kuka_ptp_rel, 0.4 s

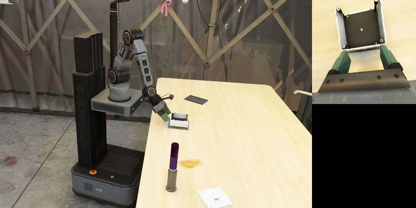R joints 32 21 135 102 26 -140, 443 -149 811, 62 11 -78, 19 -98 0, 77. Torso joints 405. Base. Camera 825 -1710 1613, -26 87 -41, 95 30 5

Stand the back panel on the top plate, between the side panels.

PTP_REL {A1 0.48, A2 -1.59, A3 0.68, A4 -2.31, A5 0.03, A6 2.09}
GRIP(87.8)
